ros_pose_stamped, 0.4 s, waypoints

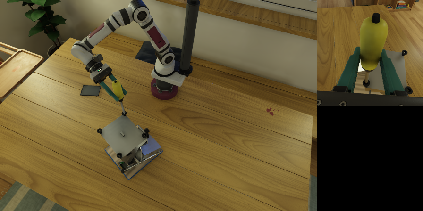R 361 -46 355, 27 84 -47, 95 -30 0, 33. Camera 768 315 1054, -51 -23 -83, -41 91 -1
pose: {position: {x: 0.3610, y: -0.0463, z: 0.3546}, orientation: {x: -0.692, y: -0.504, z: -0.416, w: 0.306}}
gripper: {position: 0.0333}

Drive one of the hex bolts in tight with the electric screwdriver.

pose: {position: {x: 0.3604, y: -0.0485, z: 0.3506}, orientation: {x: -0.692, y: -0.504, z: -0.416, w: 0.306}}
gripper: {position: 0.0000}
